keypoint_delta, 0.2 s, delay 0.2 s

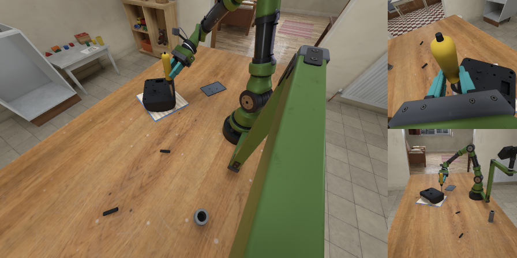R -110 326 547, -64 53 -55, -65 0 76, 33. Camera 537, 0 81 59, 100 0 0

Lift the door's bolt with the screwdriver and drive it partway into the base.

R501506502479499524522499474
